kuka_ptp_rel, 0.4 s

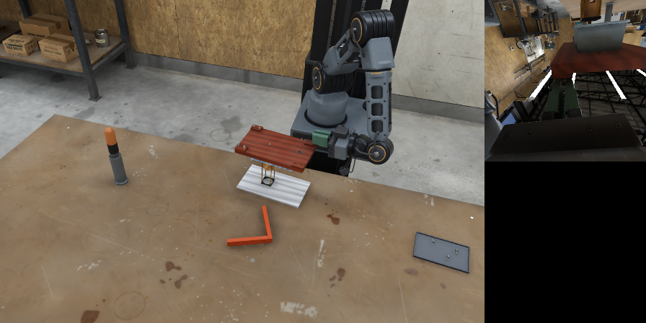R joints -32 31 124 -49 101 -25, 342 11 204, -16 -98 -10, 98 -15 -9, 6. Torso joints 460. Base. Camera 1387 123 979, -72 -24 -65, -32 95 0

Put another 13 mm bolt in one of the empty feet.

PTP_REL {A1 -0.02, A2 0.79, A3 -0.08, A4 0.12, A5 -0.47, A6 0.57}
GRIP(20.9)
